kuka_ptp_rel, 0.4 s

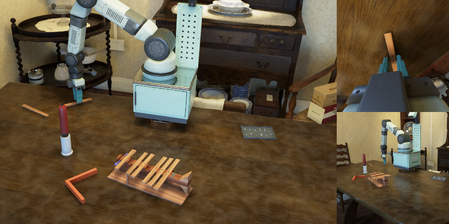R joints 93 54 -1 114 4 12 -52, -33 -448 30, -1 0 -100, -72 -69 0, 23. Camera 1684 339 1072, -84 -16 -51, -21 98 4

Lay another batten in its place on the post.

PTP_REL {A1 0.08, A2 1.46, A3 0.09, A4 -0.78, A5 -0.03, A6 -0.69, A7 0.03}
GRIP(23.5)
